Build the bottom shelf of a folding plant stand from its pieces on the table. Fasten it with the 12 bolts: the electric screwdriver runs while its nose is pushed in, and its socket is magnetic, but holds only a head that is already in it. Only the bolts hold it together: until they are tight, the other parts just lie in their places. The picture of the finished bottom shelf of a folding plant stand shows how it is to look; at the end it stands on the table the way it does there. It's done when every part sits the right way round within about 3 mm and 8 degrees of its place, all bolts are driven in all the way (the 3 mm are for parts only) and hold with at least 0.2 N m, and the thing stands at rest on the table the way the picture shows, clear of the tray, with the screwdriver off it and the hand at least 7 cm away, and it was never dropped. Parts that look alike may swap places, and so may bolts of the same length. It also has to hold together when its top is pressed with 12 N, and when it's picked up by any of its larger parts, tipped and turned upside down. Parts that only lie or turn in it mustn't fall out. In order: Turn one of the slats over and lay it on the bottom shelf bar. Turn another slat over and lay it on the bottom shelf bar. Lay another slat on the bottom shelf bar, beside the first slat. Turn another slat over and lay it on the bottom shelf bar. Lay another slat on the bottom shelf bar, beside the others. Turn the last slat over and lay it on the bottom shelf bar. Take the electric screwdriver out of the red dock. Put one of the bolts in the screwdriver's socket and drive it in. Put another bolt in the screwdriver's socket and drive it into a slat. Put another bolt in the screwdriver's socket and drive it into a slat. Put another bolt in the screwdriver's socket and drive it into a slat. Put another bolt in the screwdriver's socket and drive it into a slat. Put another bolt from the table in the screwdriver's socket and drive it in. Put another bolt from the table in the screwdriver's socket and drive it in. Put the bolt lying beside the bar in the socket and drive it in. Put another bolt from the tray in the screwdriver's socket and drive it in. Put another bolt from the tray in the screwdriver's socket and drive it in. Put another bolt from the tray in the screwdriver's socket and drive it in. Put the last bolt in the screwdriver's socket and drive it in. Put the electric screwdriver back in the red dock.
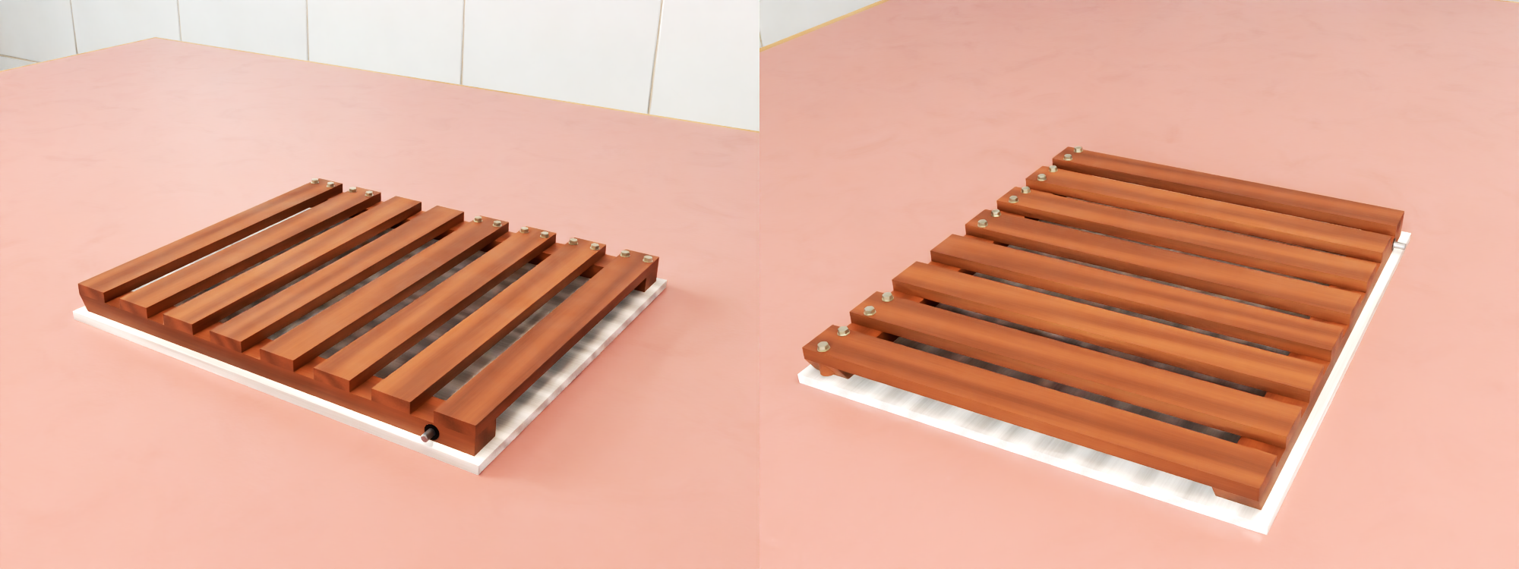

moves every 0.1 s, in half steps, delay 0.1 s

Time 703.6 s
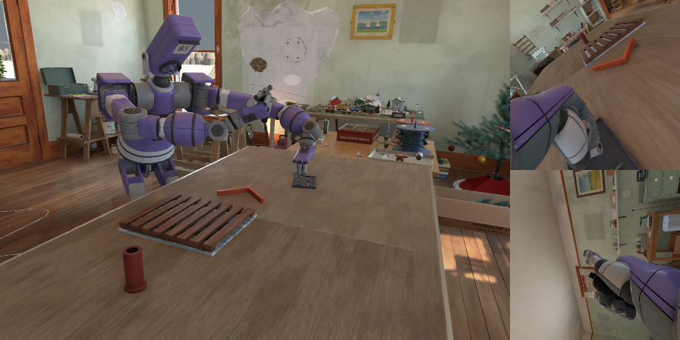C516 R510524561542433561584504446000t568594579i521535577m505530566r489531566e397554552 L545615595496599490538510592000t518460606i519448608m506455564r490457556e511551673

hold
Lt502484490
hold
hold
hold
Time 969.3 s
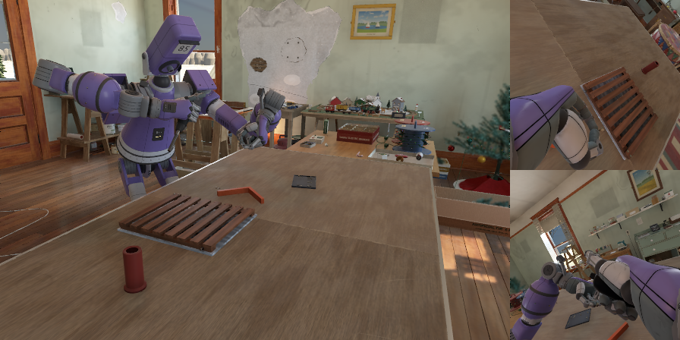C516 R452546551553544573585476453000t567595579i521534577m505530565r489529563e336517544 L484570557414547482455443569000t518460606i519449608m507456563r490457555e494579641

L461480485503490516500t502484489i503514490
L479488492
L492496497
Lt502484490i503513491
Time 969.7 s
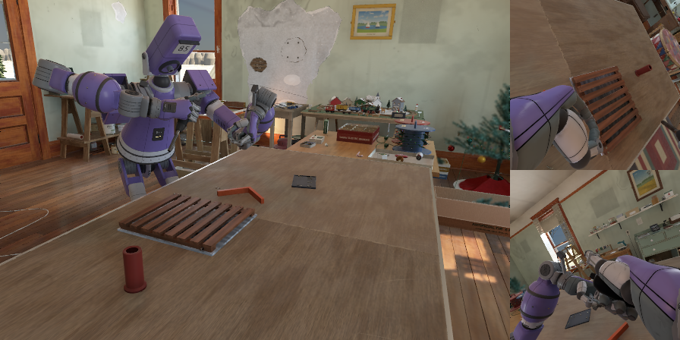C516 R452546551553544573585476453000t567595579i521534577m505530565r489529563e336517544 L476566554411539478456438565000t518459606i520450607m507455563r490457555e490580637

Lt502485490
Lt501486491i502512492r500500501
Lt501487492i502511493m500501501
L500500500502500500500
Lt501488493i502510493m500501502r500500501
Lt500490494i501508494r500501501
Lm500500502r500501502
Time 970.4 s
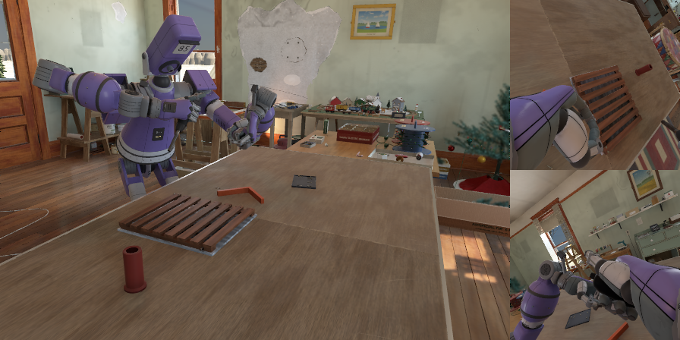C516 R452546551553544573585476453000t567595579i521534577m505530565r489529563e336517544 L476566554411539478457437564000t518458607i520450608m507456564r490457556e490580636

Lt501490494
hold
hold
hold
hold
Lm500500501
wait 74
B498498505
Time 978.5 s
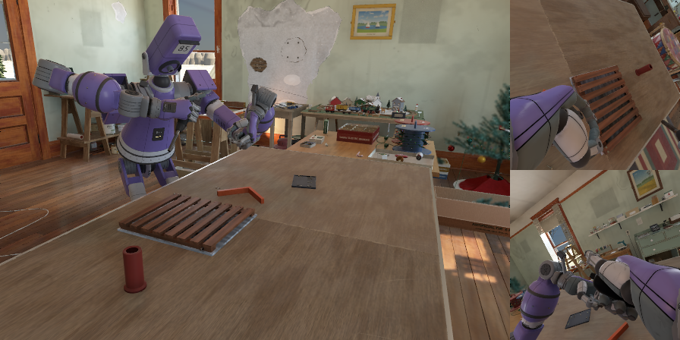C516 R452546551553544573585476453000t567595579i521534577m505530565r489529563e336517544 L476566554411539478457437564000t518458607i521450608m507456566r490458558e490580636

B494494516
B488488532
B483481546
B478476557
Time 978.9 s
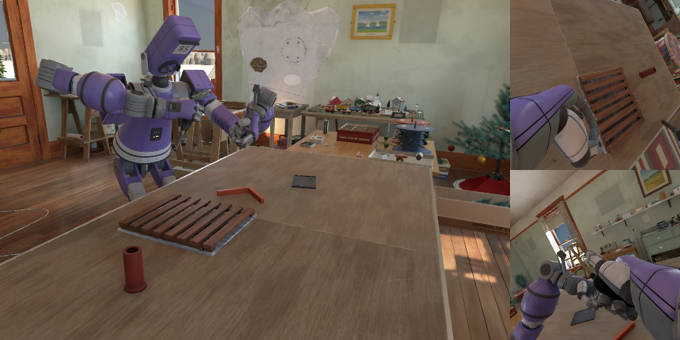C516 R455546557548544576588476458000t567595579i521534577m505530565r489529563e338517543 L478566561412539472453437562000t518458607i521450608m507456566r490458558e488580642

B475473566
B474471571
B474471572
B474471572
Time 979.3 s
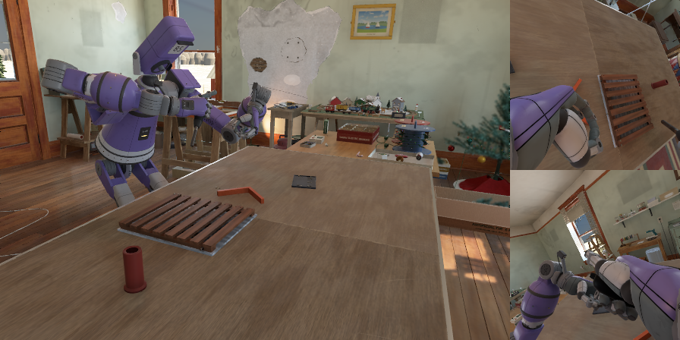C516 R458546574532544584594476477000t567595579i521534577m505530565r489529563e347517538 L480566583420539455441437551000t518458607i521450608m507456566r490458558e475580663

B476473566
B479476560
B483481548
B487487535
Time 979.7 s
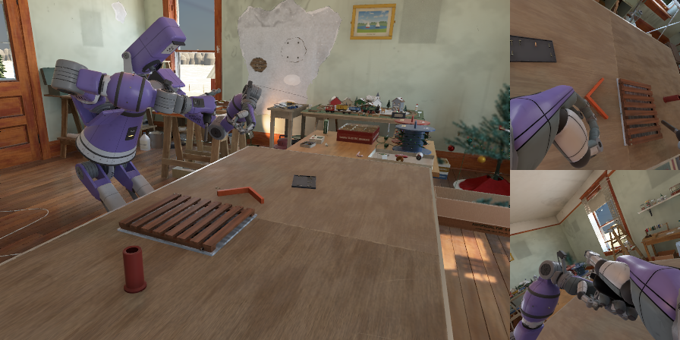C516 R458546591515544588597476495000t567595579i521534577m505530565r489529563e357516534 L478566605430539441432437539000t518458607i521450608m507456566r490458558e457580683

B492492521
hold
hold
hold
